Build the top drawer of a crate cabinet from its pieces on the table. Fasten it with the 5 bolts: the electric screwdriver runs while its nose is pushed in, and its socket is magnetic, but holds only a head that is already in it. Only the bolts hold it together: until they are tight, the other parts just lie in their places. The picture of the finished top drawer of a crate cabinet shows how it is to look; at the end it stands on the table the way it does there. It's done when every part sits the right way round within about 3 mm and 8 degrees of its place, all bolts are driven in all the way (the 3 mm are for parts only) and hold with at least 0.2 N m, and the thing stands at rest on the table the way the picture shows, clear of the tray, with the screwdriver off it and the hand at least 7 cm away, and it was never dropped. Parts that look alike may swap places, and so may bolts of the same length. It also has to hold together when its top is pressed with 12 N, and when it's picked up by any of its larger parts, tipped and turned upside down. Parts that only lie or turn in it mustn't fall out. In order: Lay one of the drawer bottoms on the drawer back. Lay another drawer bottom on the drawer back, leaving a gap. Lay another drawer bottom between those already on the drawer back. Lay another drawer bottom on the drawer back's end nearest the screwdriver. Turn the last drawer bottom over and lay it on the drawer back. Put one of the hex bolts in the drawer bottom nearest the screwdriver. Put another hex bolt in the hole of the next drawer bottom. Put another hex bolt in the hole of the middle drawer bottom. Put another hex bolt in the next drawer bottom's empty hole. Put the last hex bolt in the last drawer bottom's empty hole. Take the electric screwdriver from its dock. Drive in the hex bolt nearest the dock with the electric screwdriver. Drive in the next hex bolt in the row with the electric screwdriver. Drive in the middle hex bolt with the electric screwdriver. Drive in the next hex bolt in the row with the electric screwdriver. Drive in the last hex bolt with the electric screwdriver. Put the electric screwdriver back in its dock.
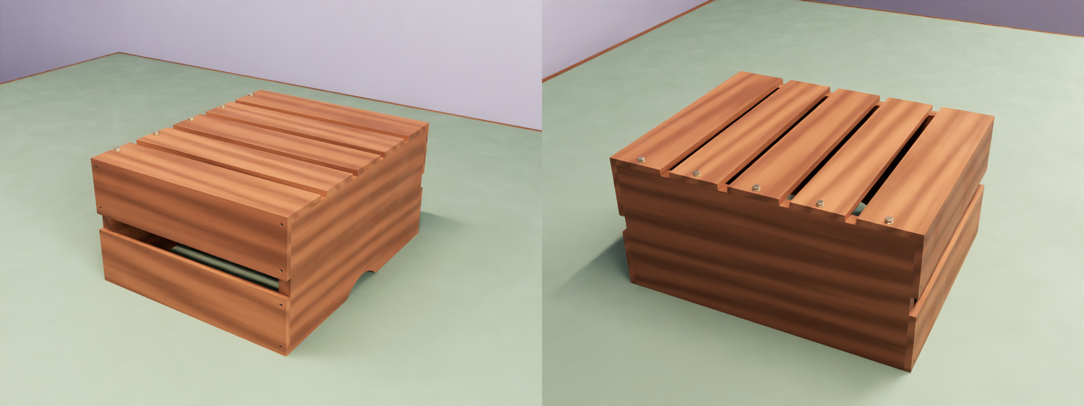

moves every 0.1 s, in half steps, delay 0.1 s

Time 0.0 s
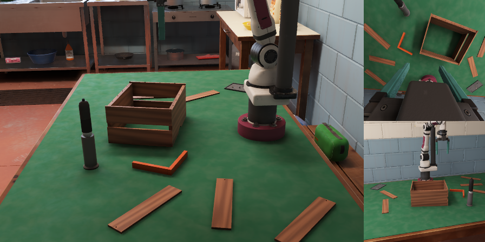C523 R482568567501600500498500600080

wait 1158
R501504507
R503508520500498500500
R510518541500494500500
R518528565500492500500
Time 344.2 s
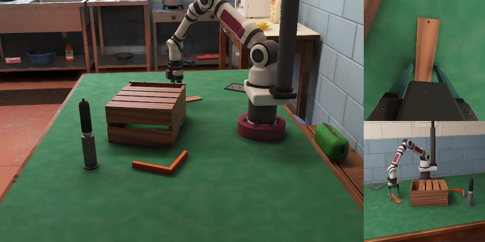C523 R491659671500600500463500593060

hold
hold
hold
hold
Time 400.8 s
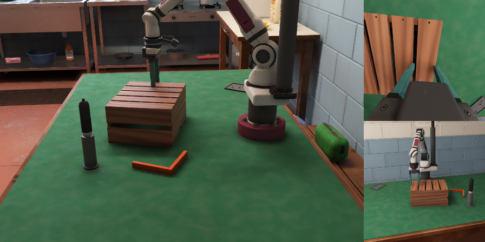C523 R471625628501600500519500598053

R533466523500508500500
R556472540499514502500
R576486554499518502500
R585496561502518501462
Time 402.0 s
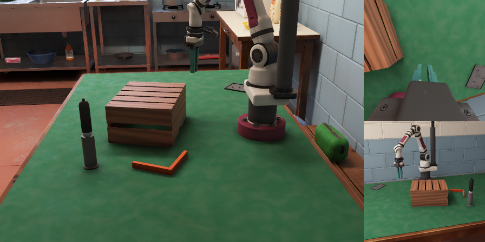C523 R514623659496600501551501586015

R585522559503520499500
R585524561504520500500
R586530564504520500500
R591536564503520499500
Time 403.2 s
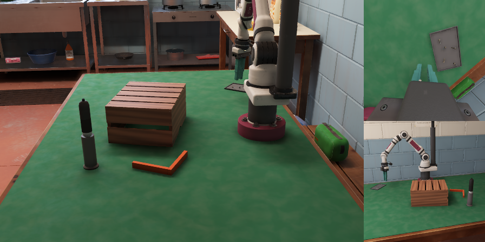C523 R566644695494600505582502558015

R562550541504514500500
R540548527504510497500
R520540514
R504526504
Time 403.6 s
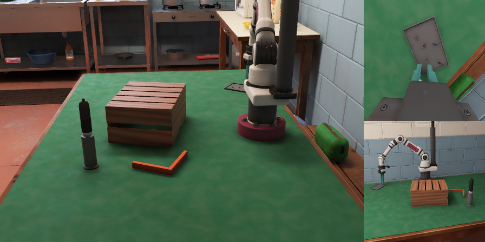C523 R577653702494600507587501550015

R500512500
hold
hold
hold
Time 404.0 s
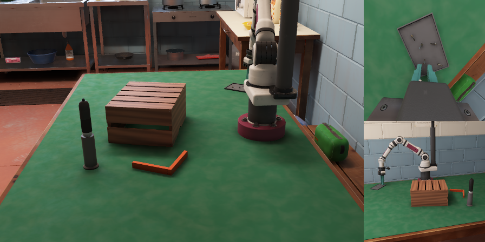C523 R577656703495600508587500550015

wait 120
R499506502
R496512503500502500500
R496514503
R497512501
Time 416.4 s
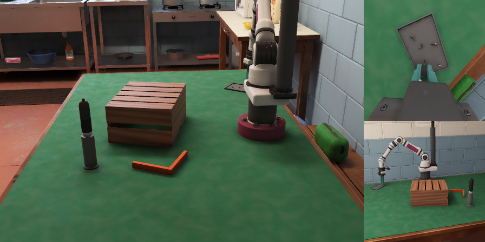C523 R577657703495600508587500549015

R498510499
R500508500
R500506500
R500504500502500501486
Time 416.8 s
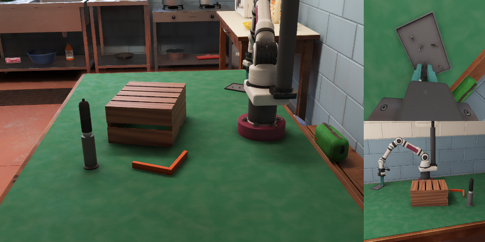C523 R576659703495600508587500549014

hold
hold
hold
hold
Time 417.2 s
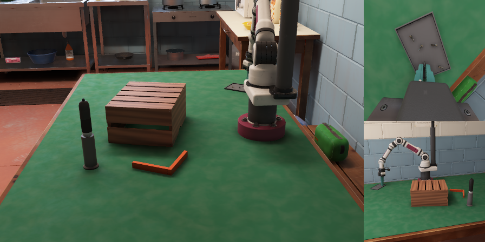C523 R577659703495599509587500549006

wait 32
R499496497
R499482497
R484464492498492499500
R461448480498478499500
R437446466498464499500
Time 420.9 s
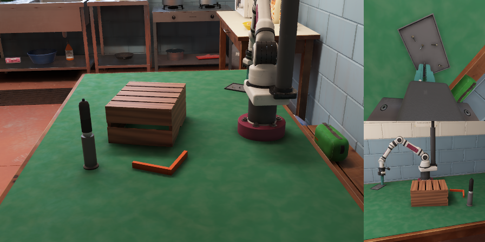C523 R574654702495600509585500553006

R418450454496454498500
R409456445495450497500
R407460440495448497500
R409462440495448497500
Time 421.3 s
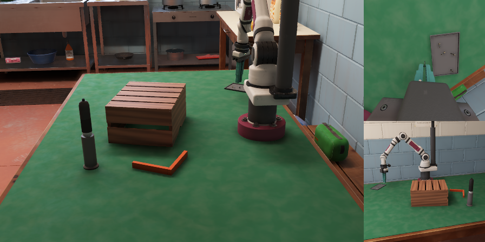C523 R558644692495600506564499577006

R406462441494448495500
R406462441492448494500
R407462440493448492500
R408466438494450490500
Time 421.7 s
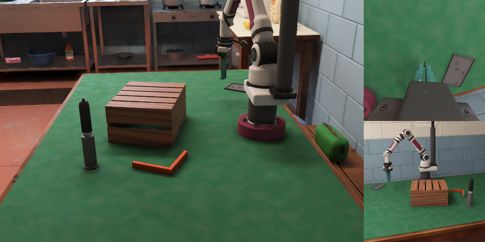C523 R539636680499600501532499595006

R408468433496450489500
R409472431497450487500
R411476432498450486500
R411478432499450484500
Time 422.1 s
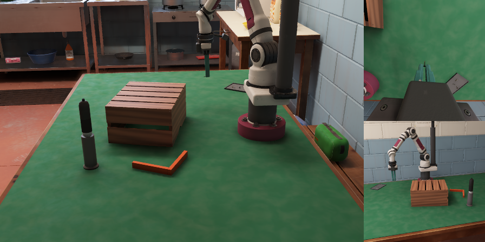C523 R521629666509600502497499600006

R413476429502450483500
R415474428503450481500
R415474430505450482500
R416478431507452481500
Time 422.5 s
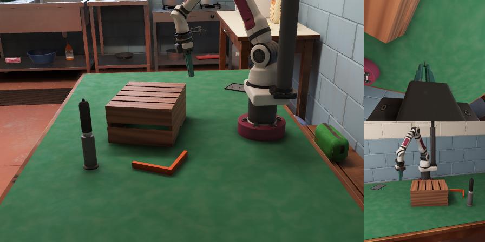C523 R503624652521597510462499592006

R418480432510452480500
R421480431512450481500
R423482432516450481500
R422484429520450483500
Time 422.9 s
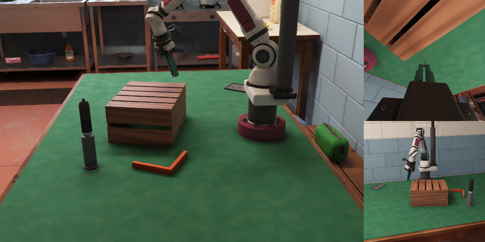C523 R487620638528592527432499574006

R420488423522452484500
R417488420523450485500
R417488420526450484500
R420490419529450488500
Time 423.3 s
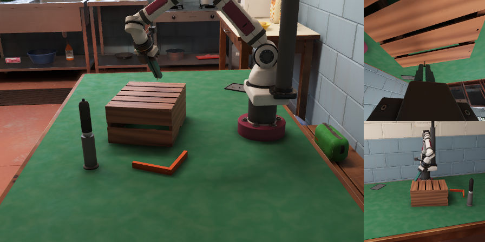C523 R471617622526582551411499546006

R423492418532450489500
R422494415537448494500
R420496415538448497500
R421498413538448499500
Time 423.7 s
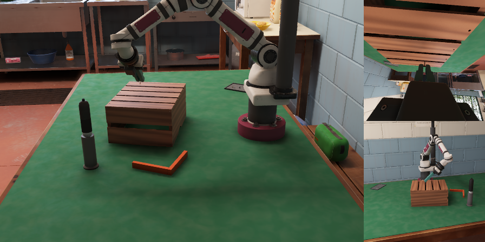C523 R455615605508565575401499512006

R423496414541448503500
R427498414541448507500
R429502415539450511500
R442512428533458510500
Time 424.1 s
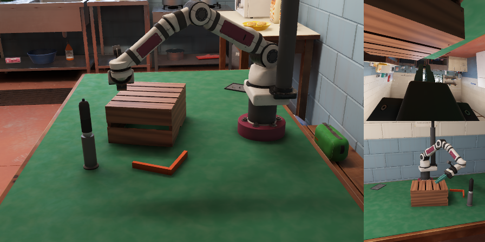C523 R440614587478541588403498476006

R462524451523472507500
R481528475512484506500
R494526490
R499518497
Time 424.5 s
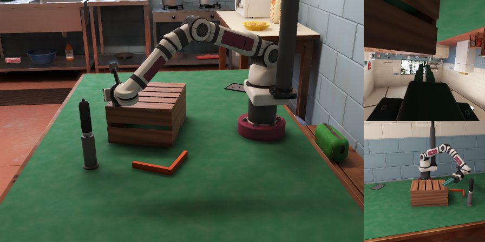C523 R433619578461527588408498460006

hold
hold
hold
hold
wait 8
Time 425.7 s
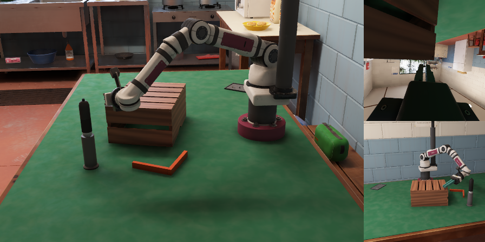C523 R433620578461527588409498460006

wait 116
R501504498
R504506496498498499500
R504506496
R504504497
hold
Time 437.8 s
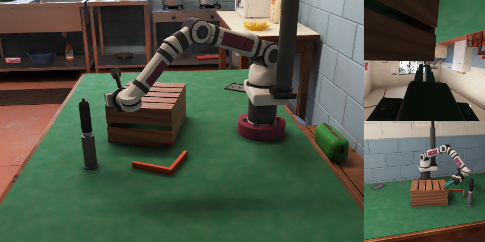C523 R434621578460528587409498459006

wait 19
R499500502
hold
hold
hold
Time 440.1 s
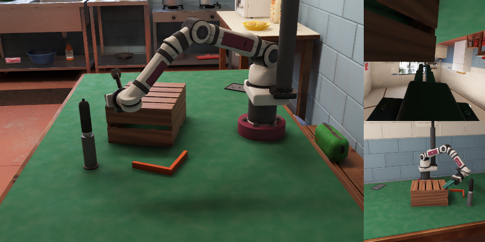C523 R434621578460528587409498459006

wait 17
R500506500
R500510500
hold
hold
hold
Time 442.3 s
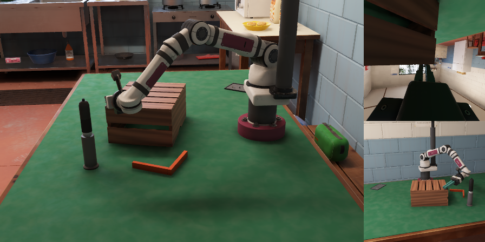C523 R434623578460528587409498459006

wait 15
R500500500500500500515
R500500500500500500509
hold
hold
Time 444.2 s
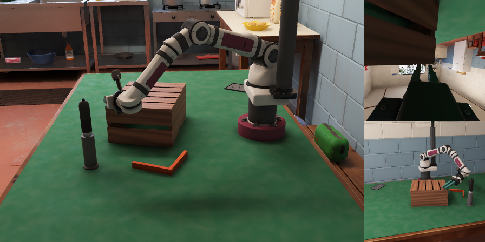C523 R434622578460528587409498459015

hold
hold
hold
hold
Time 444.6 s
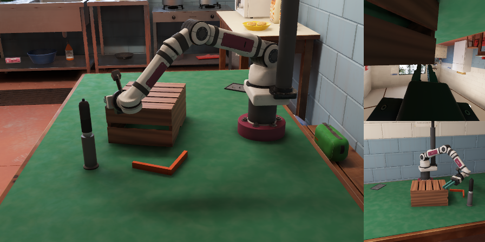C523 R434622578460528587409498459015

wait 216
R500498500
R500488500
R503476504498500499500
R517470529495502497500
R534470557489504495500
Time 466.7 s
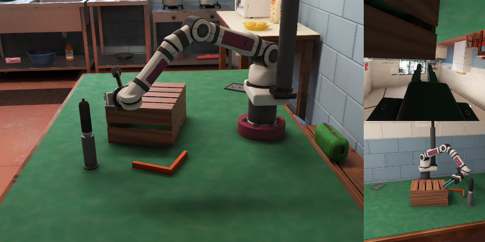C523 R435619580460530587409498459015

R547478580483508494500
R556490589479514492500
R560496593478522491500
R563498593478526491500
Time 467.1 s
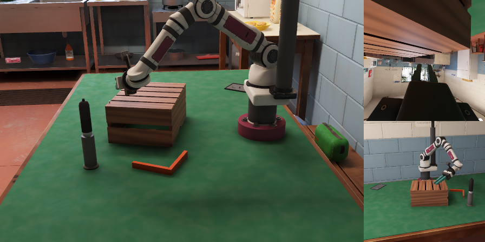C523 R446616598469543585406498467015

R566500592477532493500
R567504588476538494500
R570506587475544496500
R573506586477550497500
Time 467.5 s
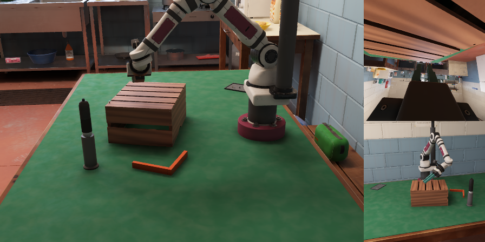C523 R459616616492558581400498491015

R576508588478556500500
R576510585477562502500
R574512585478564504500
R571514581480566508500
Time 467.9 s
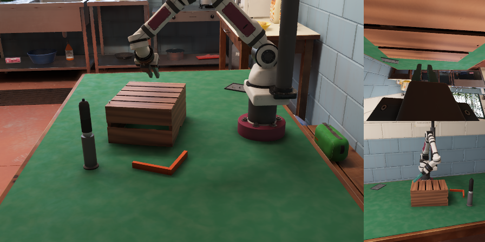C523 R474618634522571567405498533015

R566516578482568509500
R559516575484568510500
R554518570487568512500
R554518566489568512500
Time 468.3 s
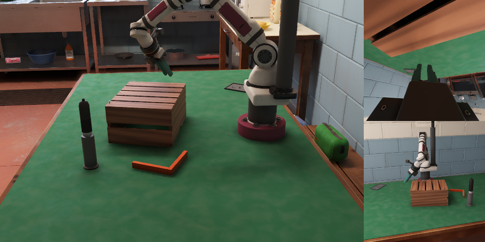C523 R487622649543581541432499573015

R553518563491568513500
R552518560493568514500
R550514557497568514500
R547514553497566514500
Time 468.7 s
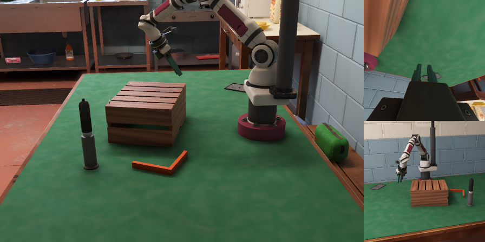C523 R497625662548587513475499597015

R547514549500566513500
R546514546502566514500
R544512545503568513500
R543512544503568513500
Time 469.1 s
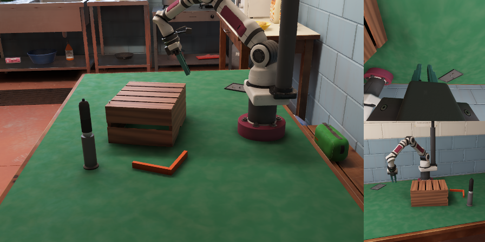C523 R507628672540591491523499597015

R541514543505568512500
R542516541508566511500
R540516540508566511500
R541516539509568509500
